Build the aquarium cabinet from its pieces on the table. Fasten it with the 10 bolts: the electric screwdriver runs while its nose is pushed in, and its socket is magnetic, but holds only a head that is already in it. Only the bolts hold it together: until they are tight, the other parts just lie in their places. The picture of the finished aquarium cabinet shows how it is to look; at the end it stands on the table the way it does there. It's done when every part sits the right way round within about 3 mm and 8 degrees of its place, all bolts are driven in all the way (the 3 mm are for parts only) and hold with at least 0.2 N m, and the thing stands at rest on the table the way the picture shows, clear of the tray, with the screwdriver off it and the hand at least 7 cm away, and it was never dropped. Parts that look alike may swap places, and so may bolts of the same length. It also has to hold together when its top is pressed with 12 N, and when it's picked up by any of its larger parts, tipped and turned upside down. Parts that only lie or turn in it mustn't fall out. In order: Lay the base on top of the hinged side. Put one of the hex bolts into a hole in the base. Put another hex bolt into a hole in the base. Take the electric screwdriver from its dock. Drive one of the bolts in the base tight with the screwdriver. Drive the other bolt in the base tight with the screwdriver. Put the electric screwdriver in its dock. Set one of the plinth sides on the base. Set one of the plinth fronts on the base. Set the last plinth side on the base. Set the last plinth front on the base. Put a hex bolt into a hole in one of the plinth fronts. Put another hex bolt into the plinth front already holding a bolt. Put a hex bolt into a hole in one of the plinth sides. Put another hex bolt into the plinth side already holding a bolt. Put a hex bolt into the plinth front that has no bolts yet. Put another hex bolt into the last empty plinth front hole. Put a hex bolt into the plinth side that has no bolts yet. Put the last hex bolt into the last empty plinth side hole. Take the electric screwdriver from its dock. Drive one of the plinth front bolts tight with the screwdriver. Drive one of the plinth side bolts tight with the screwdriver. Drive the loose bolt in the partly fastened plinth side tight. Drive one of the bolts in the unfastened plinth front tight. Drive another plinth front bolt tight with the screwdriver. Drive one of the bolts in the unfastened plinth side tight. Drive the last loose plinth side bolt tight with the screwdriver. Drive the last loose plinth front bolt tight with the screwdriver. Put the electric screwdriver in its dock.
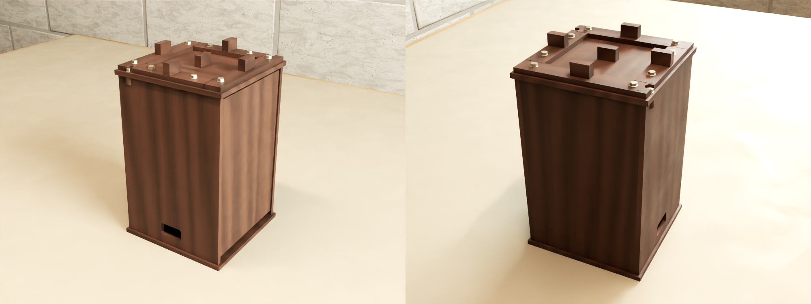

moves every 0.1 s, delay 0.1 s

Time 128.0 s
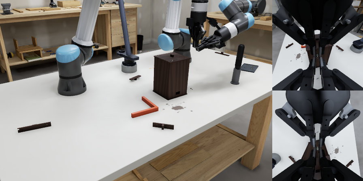C524 R571573550500600500529500404006 L577578551413543475472500596010

R490496504 L524493507500501495500
R478494507 L532492511501503490500
R467494510 L539492513502505484500
R457497514 L543492515503507478500
R454503516 L547492516504507473540
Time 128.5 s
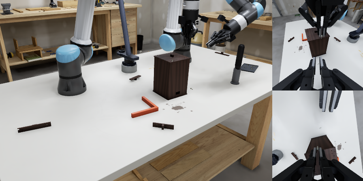C524 R560571553500600500529500404006 L594574556421558479477504597010

R459510513 L548491516504508471500
R467516510 L550491515505508470500
R480517506 L550493514505508469500
R491513502 L548496514504508469500
R496508500 L547501515504508470500
